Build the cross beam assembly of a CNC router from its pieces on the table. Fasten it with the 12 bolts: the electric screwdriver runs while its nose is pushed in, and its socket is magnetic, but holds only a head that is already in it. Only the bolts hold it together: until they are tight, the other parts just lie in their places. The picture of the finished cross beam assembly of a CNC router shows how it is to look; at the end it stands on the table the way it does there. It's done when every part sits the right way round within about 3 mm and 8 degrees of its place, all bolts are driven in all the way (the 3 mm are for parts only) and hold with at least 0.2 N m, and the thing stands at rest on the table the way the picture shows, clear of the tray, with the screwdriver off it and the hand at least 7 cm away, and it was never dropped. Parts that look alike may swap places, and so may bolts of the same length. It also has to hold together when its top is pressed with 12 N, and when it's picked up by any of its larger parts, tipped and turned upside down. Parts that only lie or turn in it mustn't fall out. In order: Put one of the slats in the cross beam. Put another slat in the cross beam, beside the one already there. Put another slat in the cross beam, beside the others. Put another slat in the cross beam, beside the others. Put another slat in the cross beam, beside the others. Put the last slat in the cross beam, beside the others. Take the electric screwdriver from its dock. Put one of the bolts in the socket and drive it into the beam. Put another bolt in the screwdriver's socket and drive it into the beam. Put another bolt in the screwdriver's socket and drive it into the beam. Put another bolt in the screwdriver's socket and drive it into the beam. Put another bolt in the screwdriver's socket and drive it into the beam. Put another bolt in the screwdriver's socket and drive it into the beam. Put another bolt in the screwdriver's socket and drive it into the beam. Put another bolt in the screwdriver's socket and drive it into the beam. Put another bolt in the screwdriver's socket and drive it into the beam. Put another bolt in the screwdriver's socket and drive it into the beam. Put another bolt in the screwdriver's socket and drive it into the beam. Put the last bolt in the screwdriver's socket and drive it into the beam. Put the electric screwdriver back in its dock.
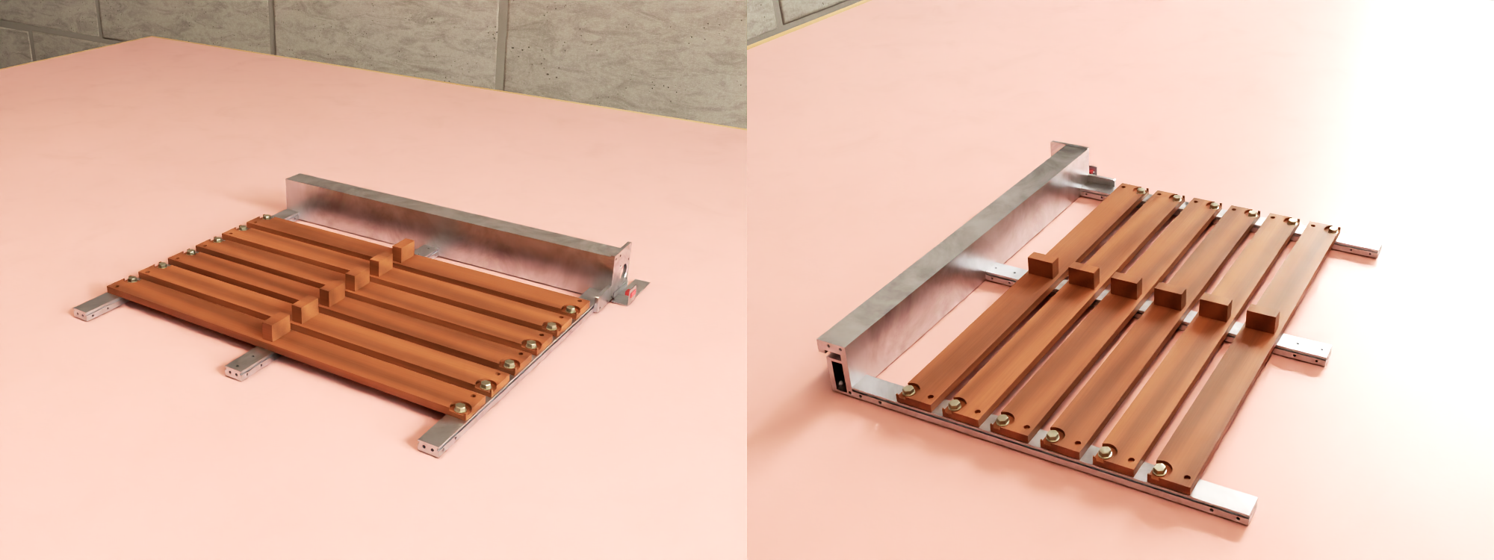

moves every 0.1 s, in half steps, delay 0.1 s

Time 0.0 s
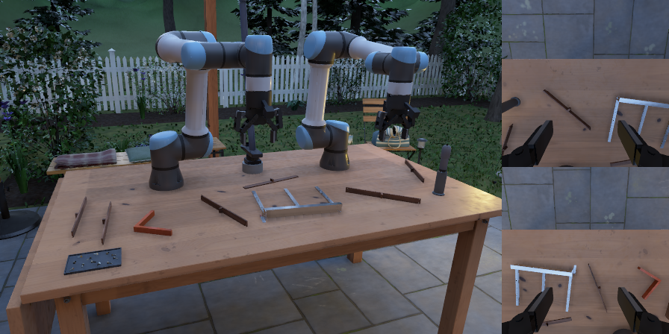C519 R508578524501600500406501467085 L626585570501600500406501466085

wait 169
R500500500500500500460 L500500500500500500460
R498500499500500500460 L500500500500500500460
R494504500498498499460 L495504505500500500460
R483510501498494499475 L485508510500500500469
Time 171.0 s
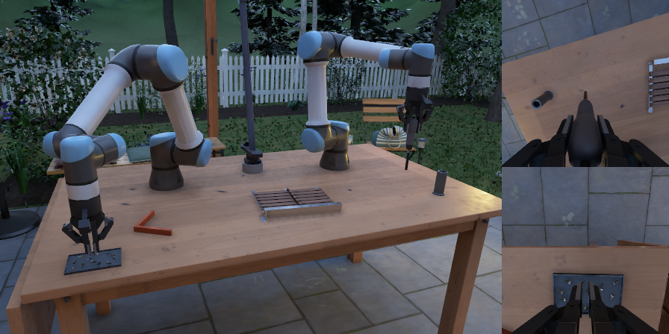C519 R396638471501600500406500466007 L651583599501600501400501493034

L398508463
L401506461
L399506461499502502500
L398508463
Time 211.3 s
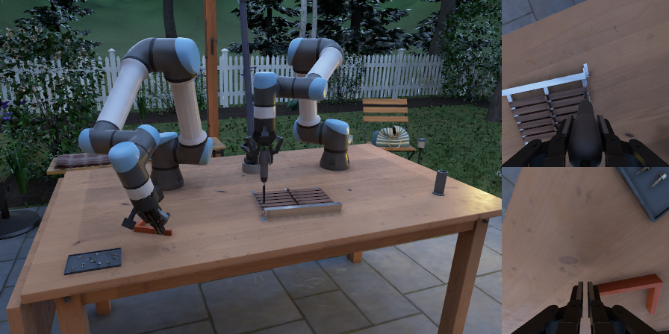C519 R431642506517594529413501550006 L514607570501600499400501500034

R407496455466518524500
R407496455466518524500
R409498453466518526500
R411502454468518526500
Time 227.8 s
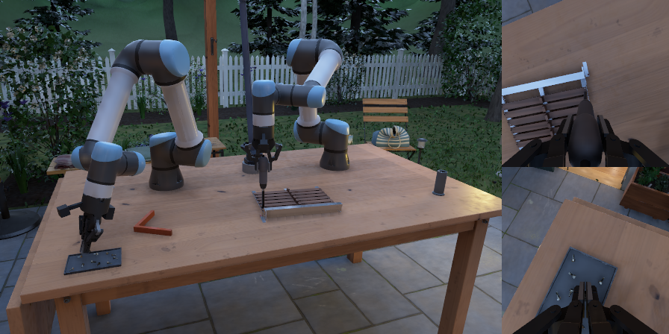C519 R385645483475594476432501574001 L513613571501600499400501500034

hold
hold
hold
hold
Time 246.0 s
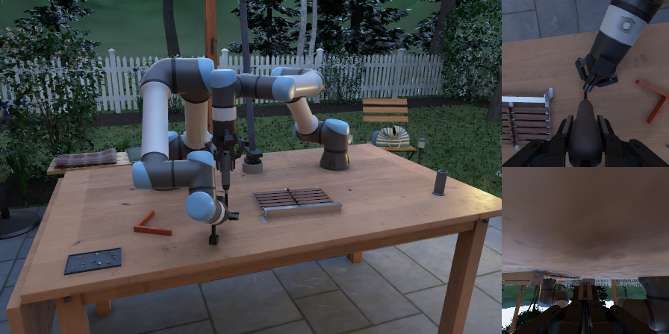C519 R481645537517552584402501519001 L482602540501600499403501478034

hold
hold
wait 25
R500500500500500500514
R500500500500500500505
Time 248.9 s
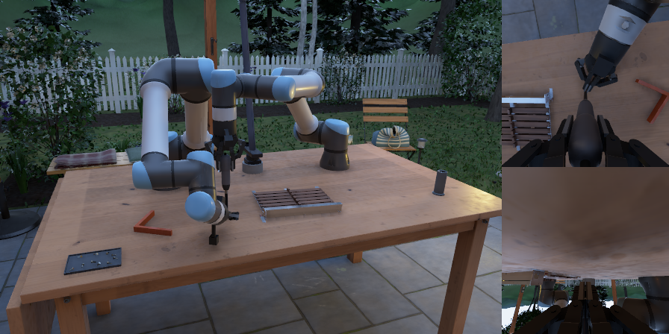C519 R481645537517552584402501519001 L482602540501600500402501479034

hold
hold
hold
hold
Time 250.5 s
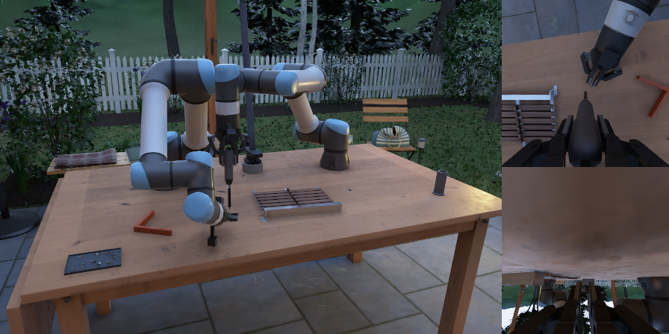C519 R480645534516553584402501518011 L485598544501600499402501481034

R441494446476494504500 L565504579501512498500
R425494441469492506500 L566506583501514498500
R415494440463490506500 L565508585501514498500
R410496445461488505500 L559514577501512498500
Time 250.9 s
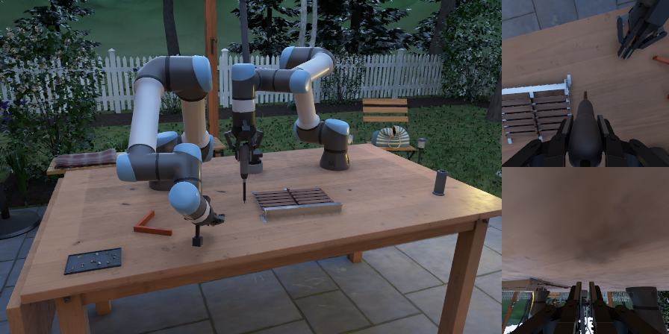C519 R468644523512566574401501515011 L498599560501600499401501490034

R407496446461488505500 L553518569500512500500
R408496444462490504500 L543522554502508499500
R409494441460490503497 L529524537502506499500
R412496444460488503500 L515522519
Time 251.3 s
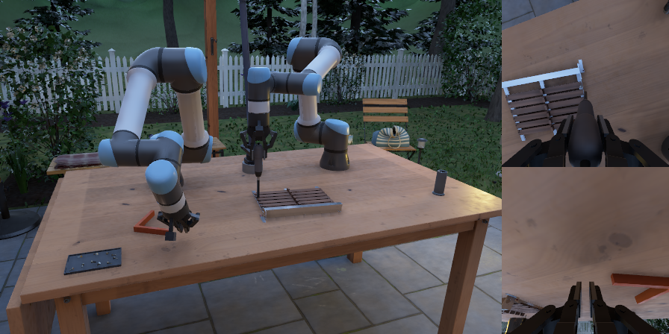C519 R448643511505584554400501507011 L510603575501600498400501498034

R412498446460488503500 L506514508
R410498445458490501500 L501506502
R410498445458490501500 L498502499
R410498445458488501500
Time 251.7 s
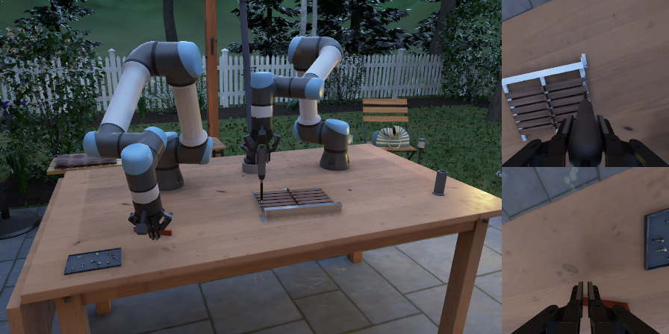C519 R429643498501596528400502499006 L512607578501600499400501500034

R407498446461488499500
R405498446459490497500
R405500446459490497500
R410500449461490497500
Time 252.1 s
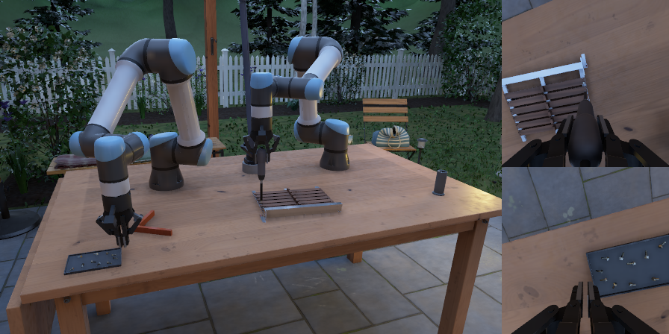C519 R409642486502600499400502491006 L512607578501600499400501500034

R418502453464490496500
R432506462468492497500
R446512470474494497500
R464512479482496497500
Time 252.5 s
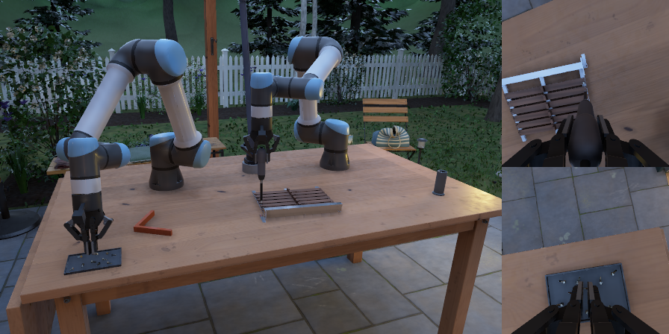C519 R391642476505596474401501483006 L512607578501600499400501500034

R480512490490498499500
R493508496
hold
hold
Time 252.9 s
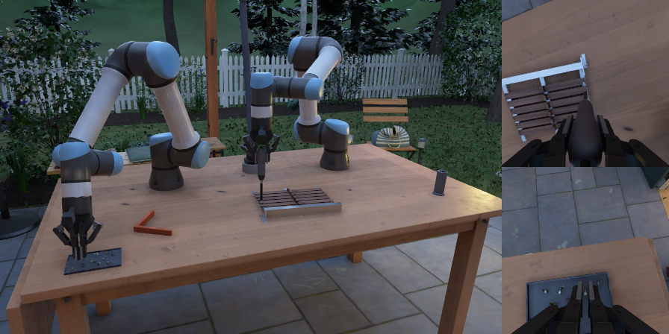C519 R386645473507594466402501481006 L512607578502600499400502500034

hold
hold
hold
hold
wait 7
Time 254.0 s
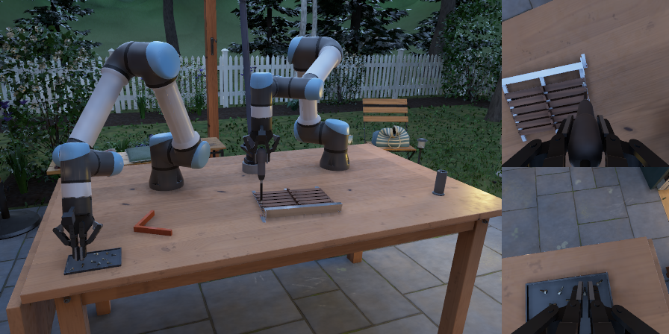C519 R386644473507594466402500481006 L512607578502600499400502500034

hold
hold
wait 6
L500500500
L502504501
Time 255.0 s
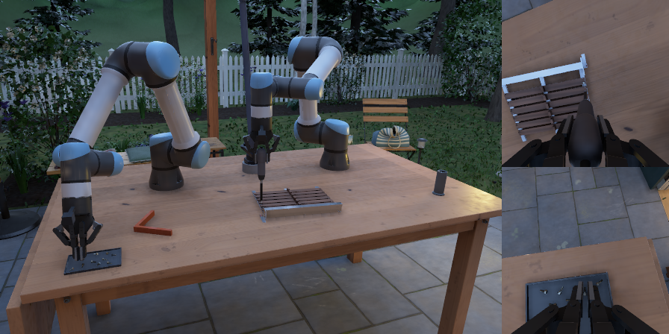C519 R386644473507594466402500481006 L512607578502600499400502500034

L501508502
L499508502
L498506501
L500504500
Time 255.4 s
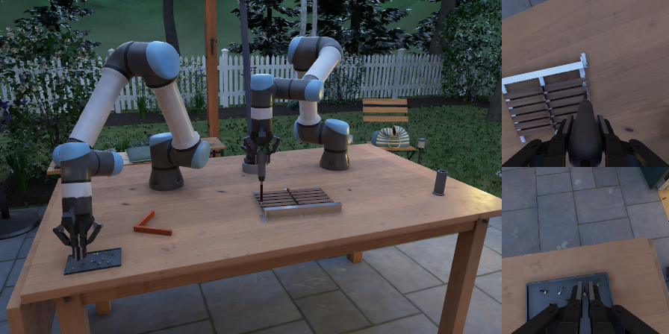C519 R386644473507594466402500481006 L512609578502600499400502500034

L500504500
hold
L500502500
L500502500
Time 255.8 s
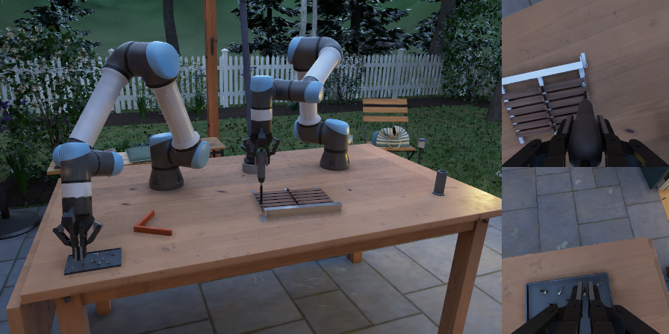C519 R386644473507594466402500481006 L512610578502600499400502500034

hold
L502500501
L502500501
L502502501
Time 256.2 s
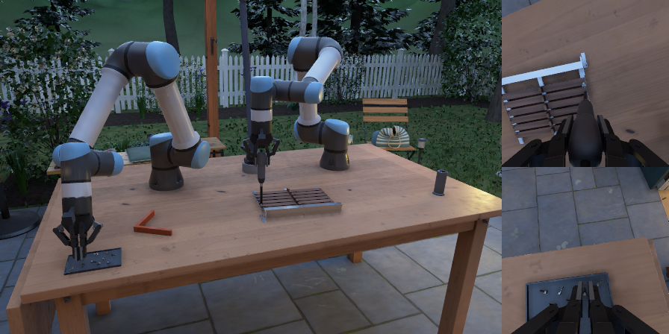C519 R386644473507594466402500481006 L512611578502600499400502500034

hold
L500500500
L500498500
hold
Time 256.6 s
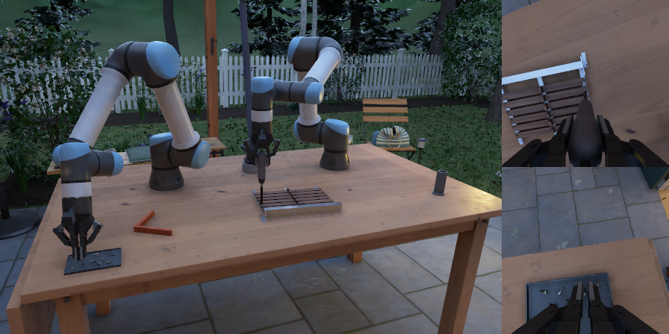C519 R386644473507594466402500481006 L512611578501600499400501500034

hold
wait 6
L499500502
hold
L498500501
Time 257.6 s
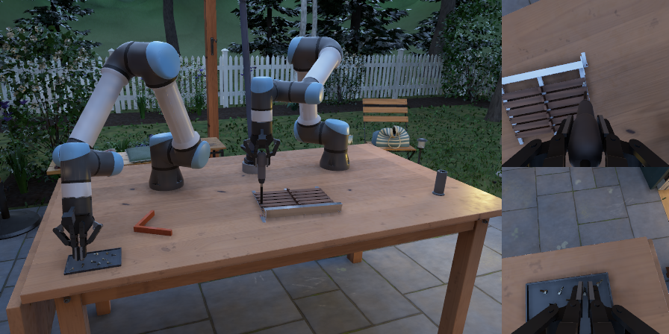C519 R386644473507594466402500481006 L512611578501600499400501500034

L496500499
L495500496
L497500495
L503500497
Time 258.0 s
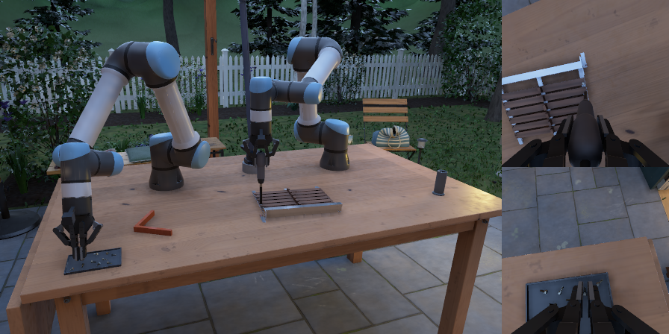C519 R386644473507594466402500481006 L511611578502600499400502500034

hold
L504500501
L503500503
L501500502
